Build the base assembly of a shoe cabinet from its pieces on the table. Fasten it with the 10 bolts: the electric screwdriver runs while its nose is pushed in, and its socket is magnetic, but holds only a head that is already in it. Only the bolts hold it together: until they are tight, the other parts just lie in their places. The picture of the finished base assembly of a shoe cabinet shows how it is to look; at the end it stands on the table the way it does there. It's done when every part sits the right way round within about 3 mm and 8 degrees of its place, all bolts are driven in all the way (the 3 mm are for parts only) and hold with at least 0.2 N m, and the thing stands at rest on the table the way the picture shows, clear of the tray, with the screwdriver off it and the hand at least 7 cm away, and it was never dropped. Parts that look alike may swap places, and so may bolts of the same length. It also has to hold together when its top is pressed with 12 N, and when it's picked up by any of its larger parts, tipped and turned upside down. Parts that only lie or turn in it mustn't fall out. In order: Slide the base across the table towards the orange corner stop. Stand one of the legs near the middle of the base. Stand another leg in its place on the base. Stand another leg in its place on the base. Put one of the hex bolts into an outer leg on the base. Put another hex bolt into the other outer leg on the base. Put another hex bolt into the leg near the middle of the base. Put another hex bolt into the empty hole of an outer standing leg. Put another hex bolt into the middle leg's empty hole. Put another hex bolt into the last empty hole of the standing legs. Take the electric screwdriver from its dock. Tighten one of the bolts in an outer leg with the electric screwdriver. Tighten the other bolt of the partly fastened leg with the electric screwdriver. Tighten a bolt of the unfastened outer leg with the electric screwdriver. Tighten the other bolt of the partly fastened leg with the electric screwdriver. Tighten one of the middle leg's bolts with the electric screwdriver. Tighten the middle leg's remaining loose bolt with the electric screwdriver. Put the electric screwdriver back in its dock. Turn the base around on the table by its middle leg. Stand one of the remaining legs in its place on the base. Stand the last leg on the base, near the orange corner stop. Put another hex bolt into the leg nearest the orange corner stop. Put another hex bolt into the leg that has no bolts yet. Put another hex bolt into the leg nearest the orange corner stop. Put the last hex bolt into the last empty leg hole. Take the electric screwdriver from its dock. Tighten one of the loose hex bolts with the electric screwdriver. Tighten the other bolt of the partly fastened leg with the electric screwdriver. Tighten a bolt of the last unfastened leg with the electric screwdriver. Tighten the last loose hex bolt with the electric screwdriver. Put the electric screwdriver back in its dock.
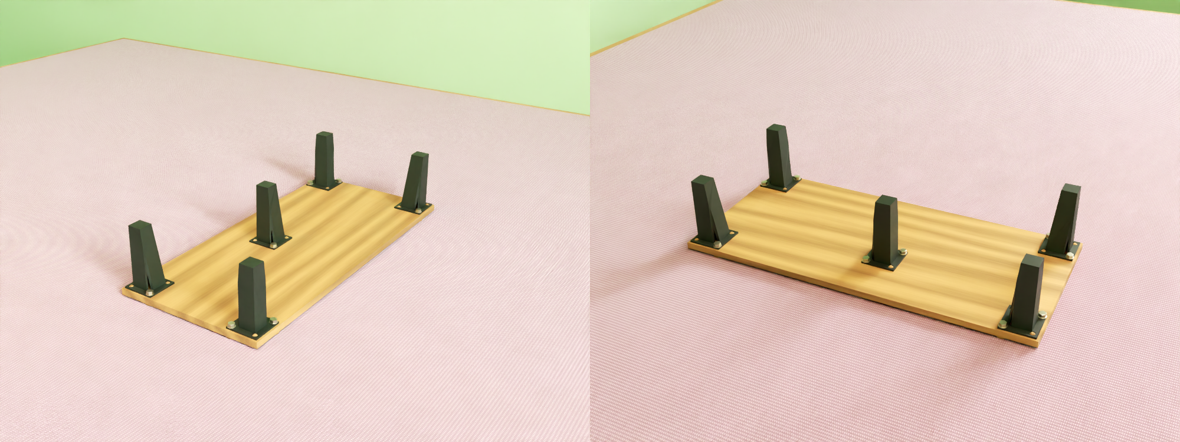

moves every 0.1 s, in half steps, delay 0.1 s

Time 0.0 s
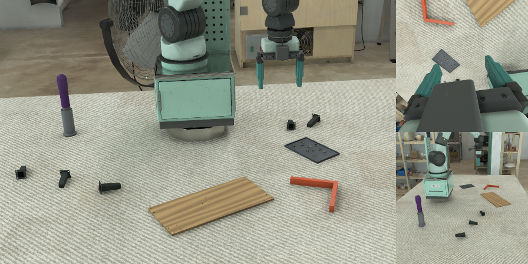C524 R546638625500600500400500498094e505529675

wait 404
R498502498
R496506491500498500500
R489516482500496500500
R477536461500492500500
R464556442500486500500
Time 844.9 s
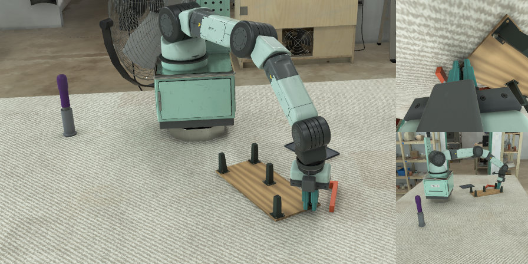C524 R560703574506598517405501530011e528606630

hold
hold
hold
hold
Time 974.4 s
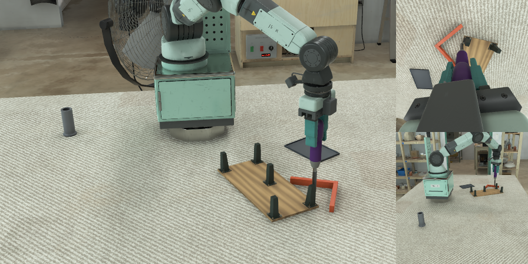C524 R563661583501600500433501426035e504569629

hold
hold
R500498500
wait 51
R498500498
R496502497
R493504495
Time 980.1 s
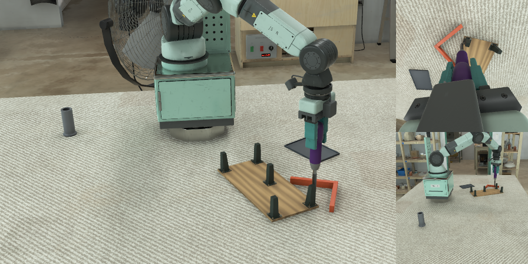C524 R563662582501600500433501426035e504570629

R493504495
R493506497
R498506500
R500506500
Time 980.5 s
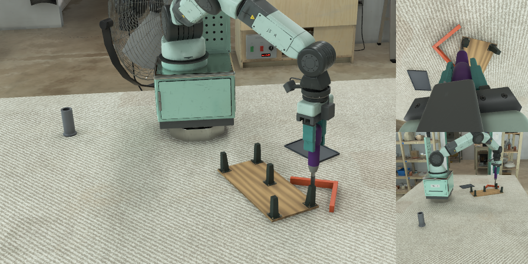C524 R562664582502600500433501426035e504571628

R502504500
hold
R500502502
R500504502
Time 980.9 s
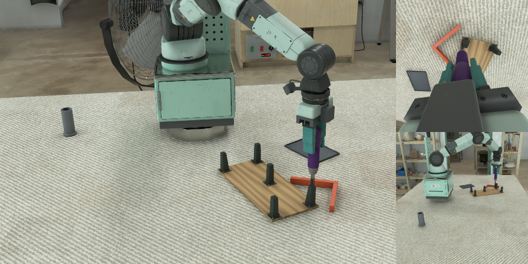C524 R562665582501600500433501426035e504571628

hold
R500498500
hold
hold
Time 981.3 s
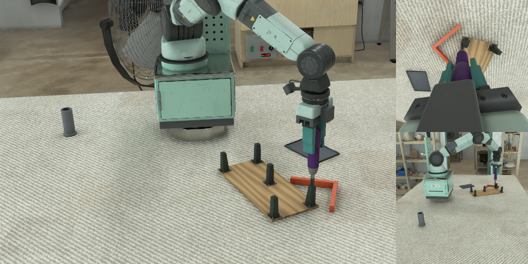C524 R562665582501600500433501426035e504571628

hold
hold
hold
hold
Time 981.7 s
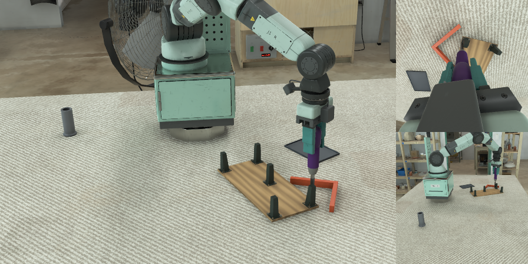C524 R562665582501600500433501426035e504571628

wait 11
R498500500
hold
R500500500
R502502500
R502504502
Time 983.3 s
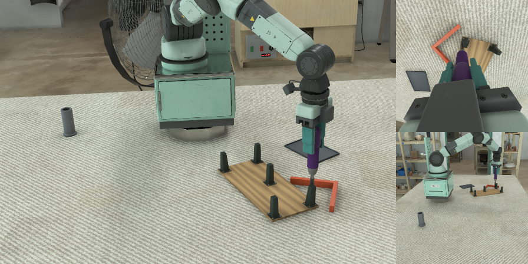C524 R562665582501600500433501426035e504571628

R500506502500500500500
hold
R500506500
R500508500
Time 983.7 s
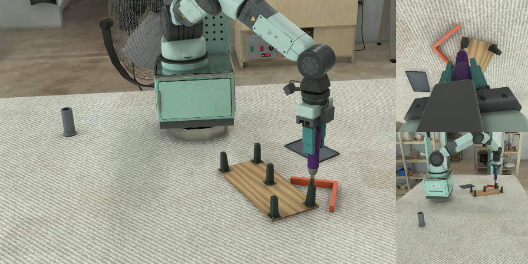C524 R562665582501600499433500426035e504571628

R500508502
R500508502
R500508502
R500510502
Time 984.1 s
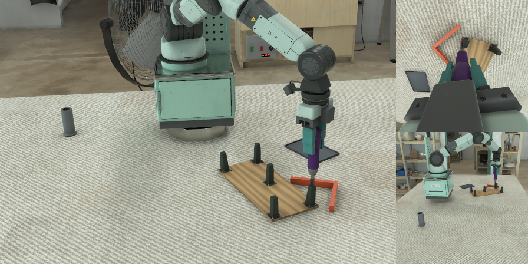C524 R562666582501600499433500426035e504571628

R500512502
hold
R498510502
hold
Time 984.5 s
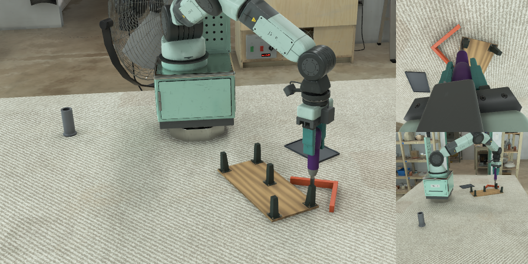C524 R562666582501600499433500426035e505571628

hold
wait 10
R500510502
R500512502
hold
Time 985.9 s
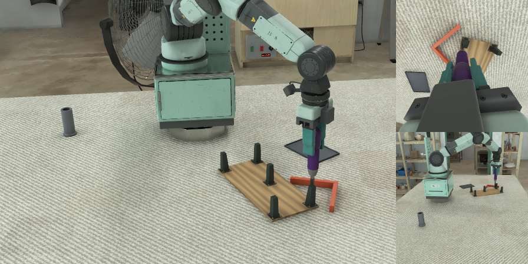C524 R562666582501600499433500426035e504571628

R498512500
R498514500
hold
hold
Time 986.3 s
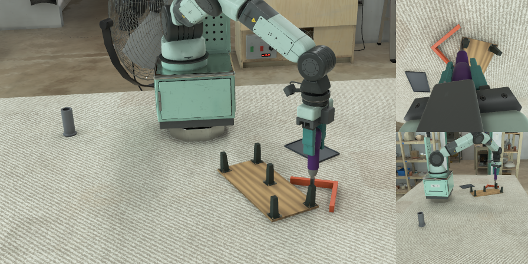C524 R562666582501600500433500426035e504572628

hold
R498516500
hold
hold
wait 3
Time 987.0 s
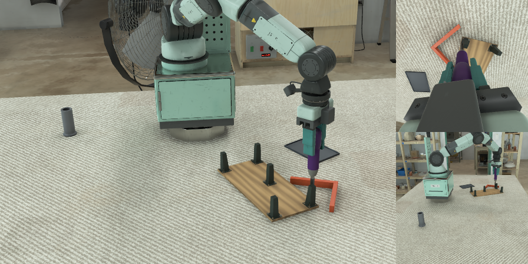C524 R562666582501600500433500426035e505572628

hold
hold
hold
hold
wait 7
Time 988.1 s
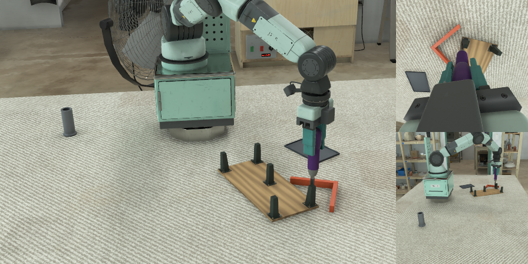C524 R562666582501600500433500426035e505572628

hold
hold
hold
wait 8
R498512502
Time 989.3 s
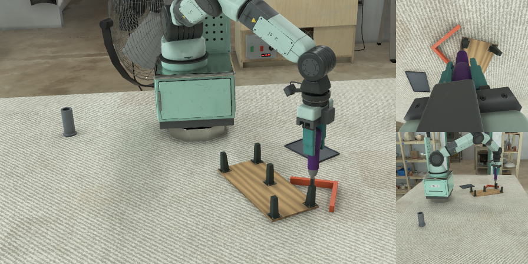C524 R562666582501600500433500426035e505572628

R498504502
R498496502
R498492502
R500490502
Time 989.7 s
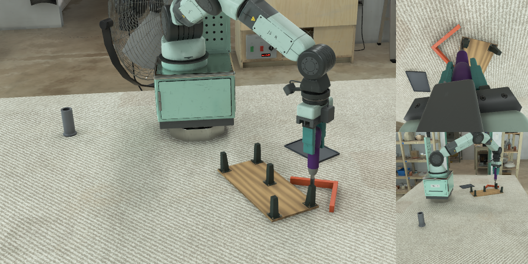C524 R562665582501600499433500426035e504571628

R500486500
R504482499
R508484501
R511488504
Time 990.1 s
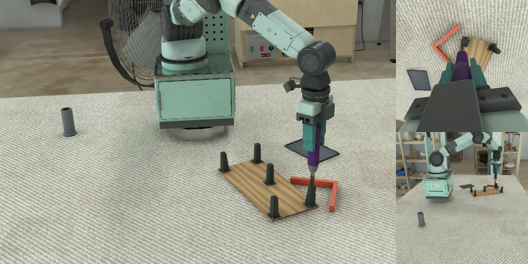C524 R562663582501600500433501426035e504570629

R507496503
hold
hold
hold
